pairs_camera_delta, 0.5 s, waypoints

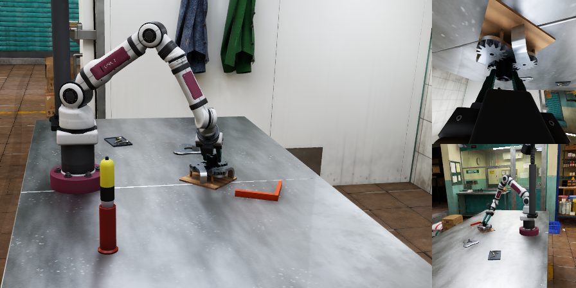R -12 45 1839, 7 49 87, -99 -9 13, 35. Camera 1391, 4 -96 -28

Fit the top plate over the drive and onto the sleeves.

grip=+15
